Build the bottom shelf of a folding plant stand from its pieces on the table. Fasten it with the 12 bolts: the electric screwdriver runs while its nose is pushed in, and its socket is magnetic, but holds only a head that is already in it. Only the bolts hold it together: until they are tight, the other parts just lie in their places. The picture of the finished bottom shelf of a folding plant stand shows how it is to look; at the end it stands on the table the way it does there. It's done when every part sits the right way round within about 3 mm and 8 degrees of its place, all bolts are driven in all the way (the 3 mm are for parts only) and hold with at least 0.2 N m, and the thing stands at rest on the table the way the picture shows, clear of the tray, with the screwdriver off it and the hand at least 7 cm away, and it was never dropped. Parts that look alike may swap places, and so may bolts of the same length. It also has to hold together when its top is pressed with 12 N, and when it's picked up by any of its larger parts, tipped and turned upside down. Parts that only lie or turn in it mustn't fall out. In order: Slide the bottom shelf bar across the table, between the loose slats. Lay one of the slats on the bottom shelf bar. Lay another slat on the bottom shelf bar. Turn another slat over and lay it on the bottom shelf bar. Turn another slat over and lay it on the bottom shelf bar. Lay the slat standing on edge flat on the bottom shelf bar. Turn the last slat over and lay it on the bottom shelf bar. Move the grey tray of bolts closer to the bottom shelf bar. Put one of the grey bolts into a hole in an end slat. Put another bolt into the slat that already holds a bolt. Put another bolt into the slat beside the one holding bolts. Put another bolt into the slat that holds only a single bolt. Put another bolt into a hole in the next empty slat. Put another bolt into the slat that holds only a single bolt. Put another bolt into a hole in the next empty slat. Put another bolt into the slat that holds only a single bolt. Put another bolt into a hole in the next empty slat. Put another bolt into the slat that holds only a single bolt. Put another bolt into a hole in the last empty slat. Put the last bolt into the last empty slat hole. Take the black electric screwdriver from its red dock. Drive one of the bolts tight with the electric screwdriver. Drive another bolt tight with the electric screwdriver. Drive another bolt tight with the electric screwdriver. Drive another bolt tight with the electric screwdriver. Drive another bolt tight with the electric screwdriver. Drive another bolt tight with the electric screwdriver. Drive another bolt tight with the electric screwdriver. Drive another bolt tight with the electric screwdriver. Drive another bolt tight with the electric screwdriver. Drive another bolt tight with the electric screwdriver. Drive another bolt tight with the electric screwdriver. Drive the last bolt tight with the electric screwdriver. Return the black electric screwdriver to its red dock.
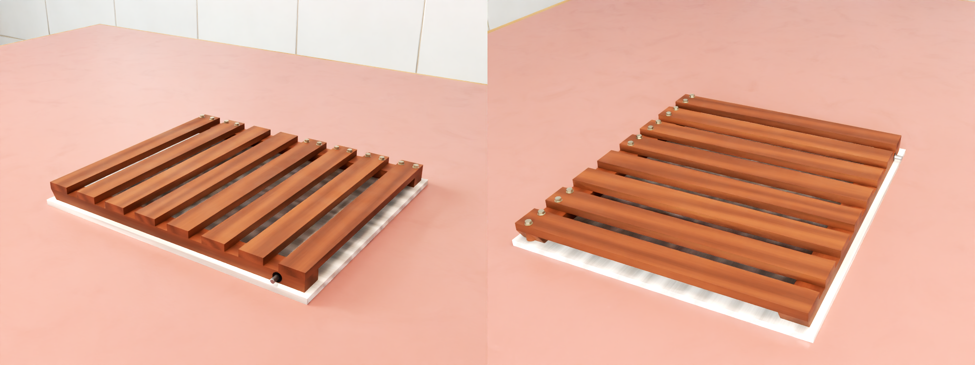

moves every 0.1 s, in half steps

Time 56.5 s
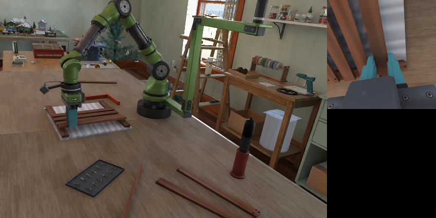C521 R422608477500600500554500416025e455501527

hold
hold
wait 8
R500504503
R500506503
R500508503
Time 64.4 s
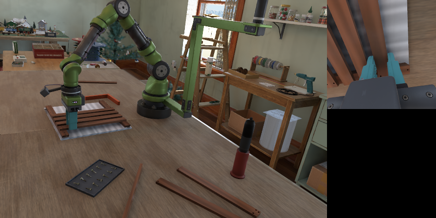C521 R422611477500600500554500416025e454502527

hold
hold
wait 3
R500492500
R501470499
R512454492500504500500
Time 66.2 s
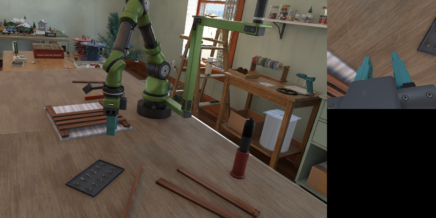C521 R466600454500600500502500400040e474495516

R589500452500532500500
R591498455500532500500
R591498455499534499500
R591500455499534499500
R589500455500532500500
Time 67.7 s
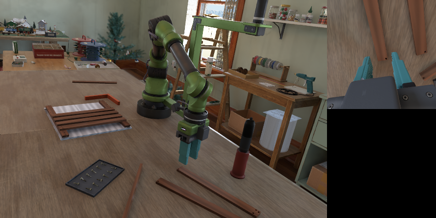C521 R528603425500600500432500427040e498512488

R501504499
hold
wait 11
R497502503
R493504507
R491506511
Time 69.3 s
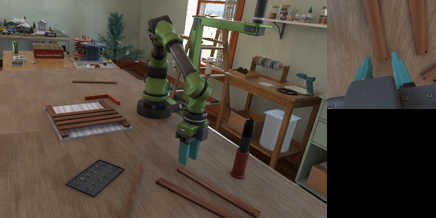C521 R528604425500600500432500427040e497512488

R488510514
R488516514
R491522511
R494528505
R497530503
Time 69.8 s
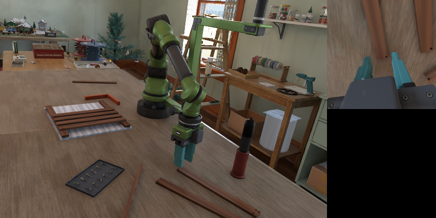C521 R525609428500600500432500427040e496512488

R499530501
R500526500
R500518500
R500510500499500499495
R500504500
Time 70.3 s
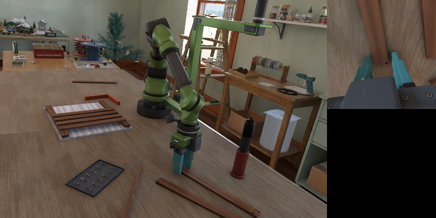C521 R525615428500600500432500427040e495514486

R500502500500500500500
hold
R500500500500500500495
hold
R500498500500500500495
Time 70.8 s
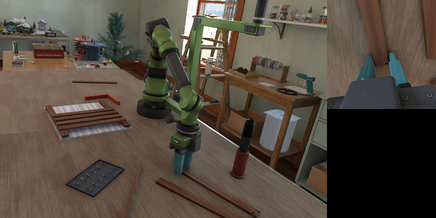C521 R525615428500600500432500427031e495515486

hold
R500500500500500500495
hold
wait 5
Re510496502
hold
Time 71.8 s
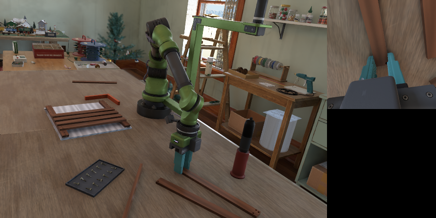C521 R525615428500600500432500427025e496514486

hold
hold
R500490500
R500468500e487490509
R496444498501506501500
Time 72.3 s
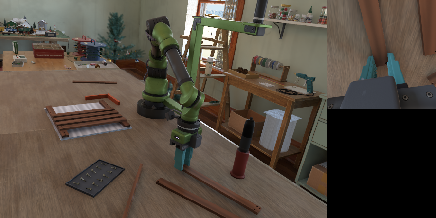C521 R525610428500600500432500427025e496513487

R484424501504520504500
R473422503508538506500
R459434502511556506500
R449446503515566508500
R447452505517570506500
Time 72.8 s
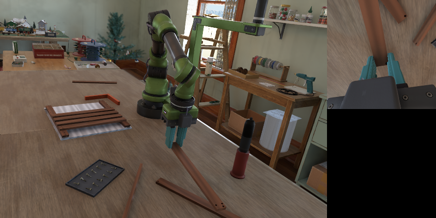C521 R515592429496599511406500466025e496508492

R447456505517570504500
R446456503518568502500
R447456505518568499500
R446456506519568497500
R444456507522568494500
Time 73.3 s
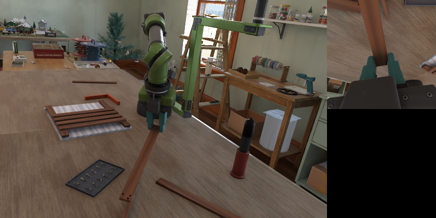C521 R500580430509596527405500530025e492510491

R443456506522568491500
R443456506520568487500
R442454507521566484500
R440454508519566480500
R437454508517566477500
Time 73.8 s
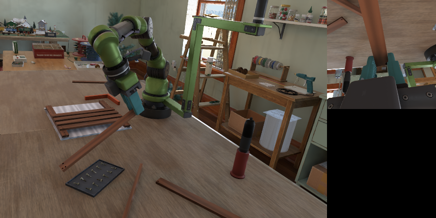C521 R484567431542586529442501581025e480514489

R436454507514564474500
R436454507513562469500
R434454508510562467500
R433456510506562465500
R432458508502560460500
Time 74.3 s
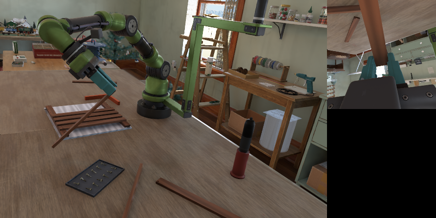C521 R466555433576565501498500600025e465514497

R430464507498558459500
R429468508492556459500
R429470508487554455500
R426476508481552455500
R425480506475550455500
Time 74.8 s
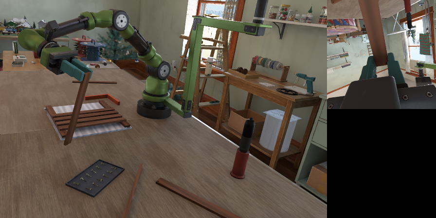C521 R446547435585527454548501588025e456511508

R425484503470548455500
R423488505465546456500
R422492506461544457500
R419498506457542461500
R429512508460536468500
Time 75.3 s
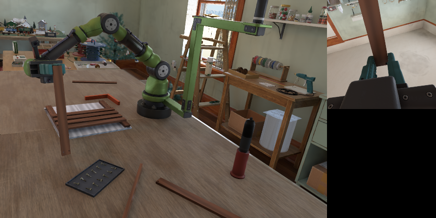C521 R424545436559474423579501561025e446515515

R448534512474526480500
R470548511485514489500
R485546511
R491536514504500502500
R488522522517500509500
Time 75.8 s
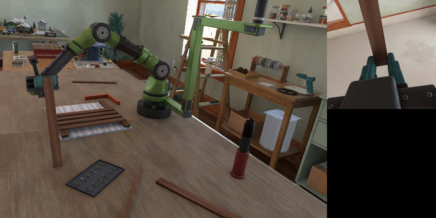C521 R418555439550464421585500553026e439525516

R481520533530500518500
R474524543543500526500
R469530552551500529500
R466534555554500532500
R466538555554500532500
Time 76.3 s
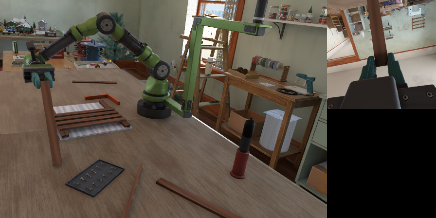C521 R410563452553514416585500553025e443516520

R468540554554500532500
R469544552554500532500
R469548549554500532500
R471554548552500531500
R472558547552500531500
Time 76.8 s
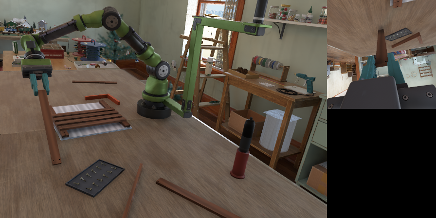C521 R402575465542561433585500553025e449511518

R472560544554500532500
R475564541554500532500
R480568537549500531500e529506452
R481574533548500529500
R485574528545500526500
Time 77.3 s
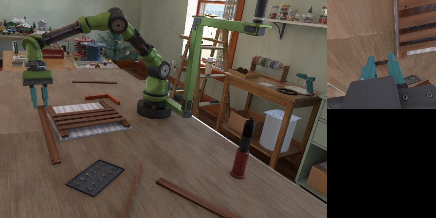C521 R395595476516596475585500553026e456511507

R488576522541498525500
R491574517534498520500
R494568511525500515500
R497556506517500509500
R499544501510500505500
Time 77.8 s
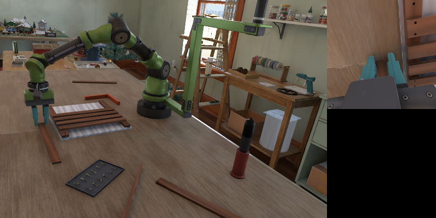C521 R393613480501600499585499553026e460520496

R499528501506500503500
R500512500
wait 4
R500502500500500500515
hold
hold
hold
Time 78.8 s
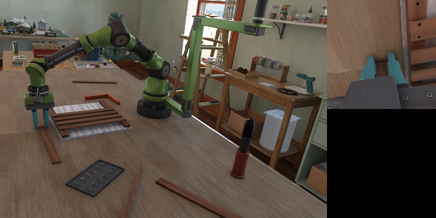C521 R393615480500600501585499553032e460522494

hold
R500500500
R501498499
R505488490
R511480482
